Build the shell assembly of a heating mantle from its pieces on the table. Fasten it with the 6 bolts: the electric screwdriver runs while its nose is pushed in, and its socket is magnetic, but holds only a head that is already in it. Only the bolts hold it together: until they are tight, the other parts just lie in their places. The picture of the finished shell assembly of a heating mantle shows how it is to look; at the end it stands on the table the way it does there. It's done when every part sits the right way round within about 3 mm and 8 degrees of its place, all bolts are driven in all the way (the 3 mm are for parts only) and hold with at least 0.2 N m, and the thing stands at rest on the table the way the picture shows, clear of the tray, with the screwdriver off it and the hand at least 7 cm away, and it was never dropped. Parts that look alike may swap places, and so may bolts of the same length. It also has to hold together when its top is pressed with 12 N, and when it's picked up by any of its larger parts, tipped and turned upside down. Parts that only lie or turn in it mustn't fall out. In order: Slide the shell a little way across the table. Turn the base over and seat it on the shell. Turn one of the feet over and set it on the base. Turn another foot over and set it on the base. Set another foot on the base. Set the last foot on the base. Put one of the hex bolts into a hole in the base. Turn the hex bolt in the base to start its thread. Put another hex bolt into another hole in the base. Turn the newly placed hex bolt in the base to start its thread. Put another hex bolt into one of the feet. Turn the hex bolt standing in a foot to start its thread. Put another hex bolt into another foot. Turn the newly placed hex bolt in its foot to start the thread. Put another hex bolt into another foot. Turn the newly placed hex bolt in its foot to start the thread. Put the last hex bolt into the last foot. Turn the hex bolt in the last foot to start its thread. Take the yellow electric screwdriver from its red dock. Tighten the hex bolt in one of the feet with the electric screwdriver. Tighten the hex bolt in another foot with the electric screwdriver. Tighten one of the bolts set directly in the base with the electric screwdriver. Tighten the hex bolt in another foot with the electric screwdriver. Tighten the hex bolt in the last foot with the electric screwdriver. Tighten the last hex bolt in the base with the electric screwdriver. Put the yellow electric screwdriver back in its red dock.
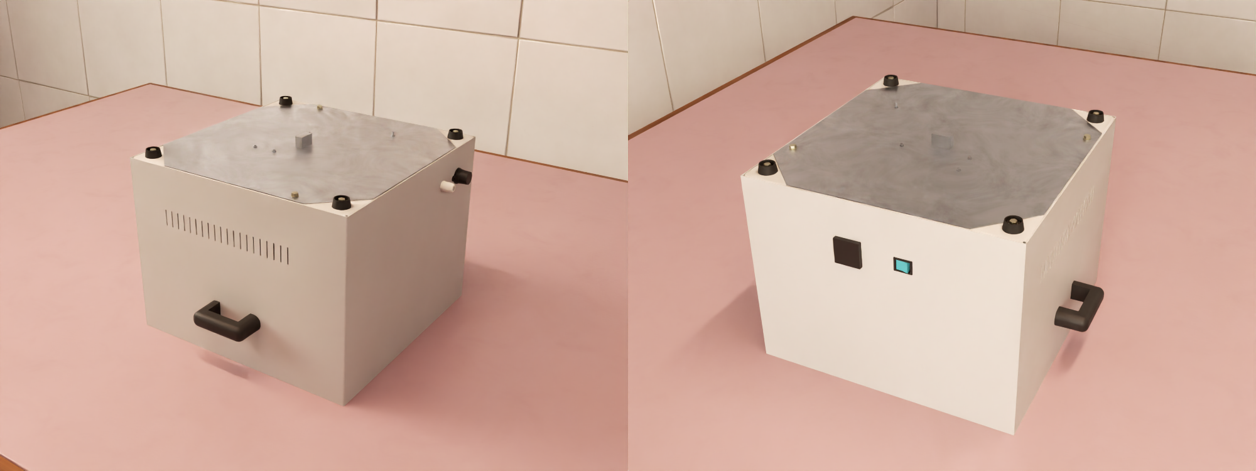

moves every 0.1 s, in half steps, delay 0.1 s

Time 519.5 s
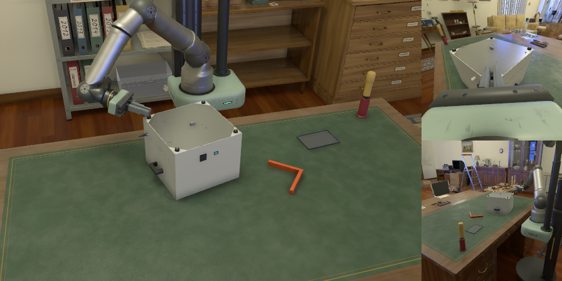C534 R451708600595518474475494403006e441642672

R500504500
R500506500
R500504500
hold
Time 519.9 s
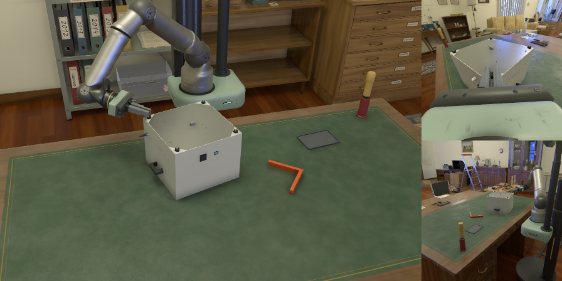C534 R451709600595517474474496404006e440643672

hold
hold
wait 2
R500500500499500498515
R500500500499500498507
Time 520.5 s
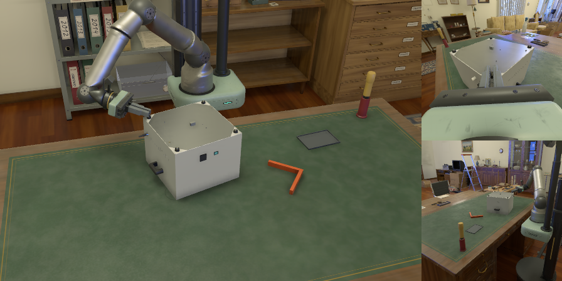C534 R451709600595517474474496404006e440643672

R500500500500500500500
hold
hold
R494498502
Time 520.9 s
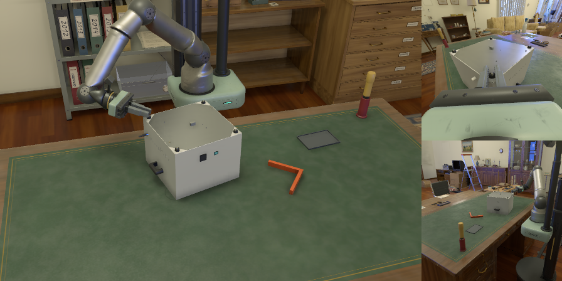C534 R451709600595517474474496404013e440643672

R485492504
R477486506
R471484506
R475484505
